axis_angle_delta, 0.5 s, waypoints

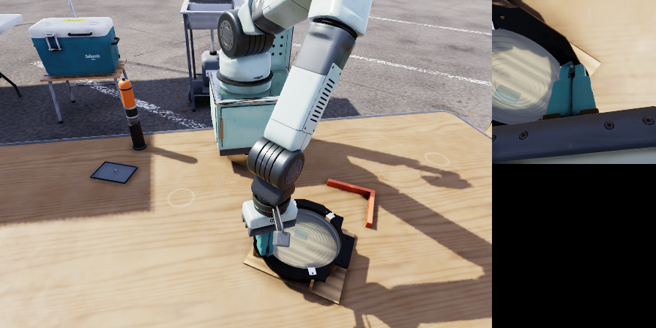R 442 -65 66, 1 -2 -100, 14 -99 2, 6. Camera 814 -186 591, -77 16 -62, 18 98 2

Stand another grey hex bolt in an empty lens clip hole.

position: 0.3 0.7 -0.1; rotation: -0.01 0.00 -1.00 37.5; gripper: 0.0
